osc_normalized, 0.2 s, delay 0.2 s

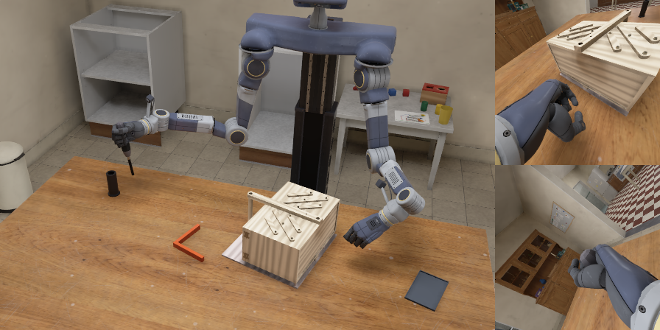R 451 -605 319, 96 27 9, 27 -96 -1, 0, tips 35 64 102, 20 39 66, 5 38 67, -9 33 62, -22 31 60. L 459 240 88, -30 -29 -91, -71 71 0, 4, tips 17 -33 106, 18 -61 108, 6 -43 74, -10 -40 66, -21 -39 59. Base. Camera 1867 255 1230, -81 -23 -53, -28 96 2

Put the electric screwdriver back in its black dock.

[0.002, 0.011, 0.006, 0.000, 0.000, 0.000, 1.00, 0.000, 0.000, 0.000, 0.000, 0.000, 0.000, 0.000, 0.000, 0.000, 0.000, 0.000, 0.000, 0.000, 0.000, 0.000, 0.001, 0.009, -0.003, 0.000, 0.000, 0.000, 0.91, 0.000, 0.000, 0.000, 0.000, 0.000, 0.000, 0.000, 0.000, 0.000, 0.000, 0.000, 0.000, 0.000, 0.000, 0.000, 0.000, -0.017, -0.002]
